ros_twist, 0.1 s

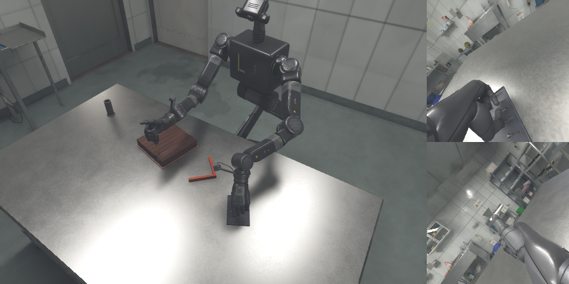R 760 25 231, 64 77 2, 77 -64 3, 0, tips 66 94 79, 22 48 75, 5 44 73, -11 41 71, -29 45 73. L 683 434 16, 4 3 -100, -78 -62 -5, 0, tips 17 -35 107, 18 -58 108, 6 -43 74, -10 -40 66, -21 -39 60. Base. Camera 1249 845 1059, -53 -51 -68, -69 72 1

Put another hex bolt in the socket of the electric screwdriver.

right_twist: {linear: {x: 0.000, y: 0.000, z: 0.000}, angular: {x: 0.00, y: 0.00, z: 0.00}}
right_gripper: {position: 0.000}
right_thumb: {thumb_x: 0.000, thumb_y: 0.000, thumb_z: 0.000}
right_index: {index_x: 0.000, index_y: 0.000, index_z: 0.000}
right_middle: {middle_x: 0.000, middle_y: 0.000, middle_z: 0.000}
right_ring: {ring_x: 0.000, ring_y: 0.000, ring_z: 0.000}
right_little: {little_x: 0.000, little_y: 0.000, little_z: 0.000}
left_twist: {linear: {x: 0.000, y: 0.002, z: -0.035}, angular: {x: 0.00, y: 0.00, z: 0.00}}
left_gripper: {position: 0.000}
left_thumb: {thumb_x: 0.000, thumb_y: 0.000, thumb_z: 0.000}
left_index: {index_x: 0.000, index_y: 0.000, index_z: 0.000}
left_middle: {middle_x: 0.000, middle_y: 0.000, middle_z: 0.000}
left_ring: {ring_x: 0.000, ring_y: 0.000, ring_z: 0.000}
left_little: {little_x: 0.000, little_y: 0.000, little_z: 0.000}
cmd_vel: {linear: {x: 0.000, y: 0.000}, angular: {z: 0.00}}
